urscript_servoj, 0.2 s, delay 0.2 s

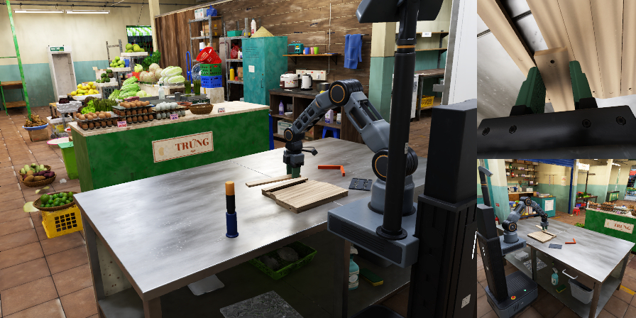R joints -3 38 95 -1 44 -77, 564 22 856, 6 -2 -100, -99 16 -6, 33. Torso joints 455. Base. Camera -700 1111 1415, 81 -51 -28, -54 -84 -4
servoj([-0.0480, 0.6599, 1.6523, -0.0210, 0.7666, -1.3442])
rq_move(165)
set_torso([0.455])
set_base([0.000, 0.000, 0.0000])

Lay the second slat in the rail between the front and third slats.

servoj([0.1273, 0.7563, 1.5142, -0.0075, 0.7789, -1.6785])
rq_move(192)
set_base([0.000, 0.000, -0.0004])
